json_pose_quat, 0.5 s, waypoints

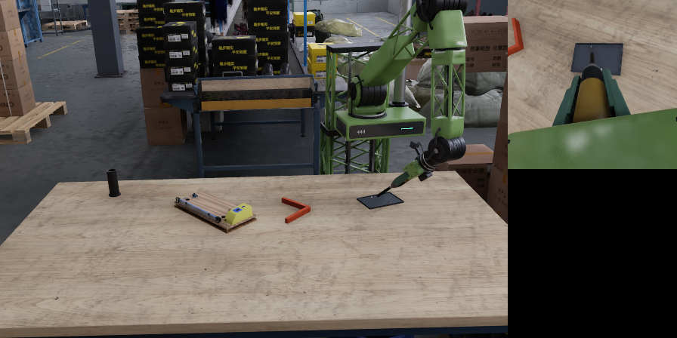R 596 -56 110, -61 -36 -70, -51 86 0, 34. Base. Camera 2224 -760 845, -93 10 -37, 12 99 -3
{"arm": {"position": [0.596, -0.056, 0.110], "rotation": [0.371, 0.245, -0.890, 0.101], "gripper": 0.034}, "base": [0.000, 0.000, 0.000]}

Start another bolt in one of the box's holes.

{"arm": {"position": [0.593, -0.057, 0.109], "gripper": 0.024}}
